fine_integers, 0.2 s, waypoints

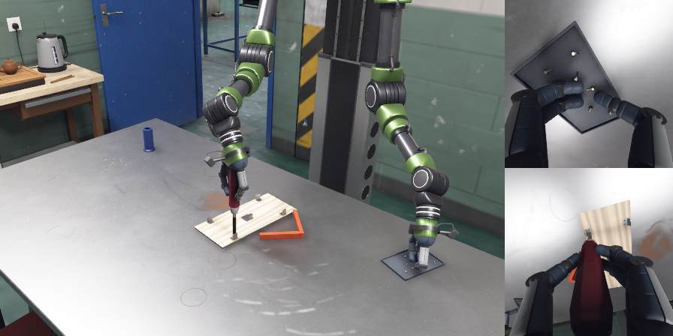R 618 90 163, 0 1 -100, -26 -97 -1, 19, tips 0 -18 145, 12 18 146, -12 18 146. L 364 539 4, 4 -1 -100, 85 53 3, 12, tips 0 15 130, 12 -15 131, -12 -14 130. Base. Camera 1447 882 836, -67 -59 -46, -67 75 2
61791,8973,16326,-31061,4136,7,1891,0,-1802,14495,1151,1775,14571,-1152,1822,14563,36386,53851,352,15010,27082,172,1228,0,1515,12956,1151,-1483,13085,-1152,-1362,13035,0,0,0

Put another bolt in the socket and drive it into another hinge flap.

61974,8885,16341,-31070,4135,25,442,0,-6,13738,1152,191,13884,-1151,168,13888,36313,53782,-84,15021,27088,52,1763,0,2049,13310,1152,-1452,13094,-1151,-1303,13041,-3,-18,-1
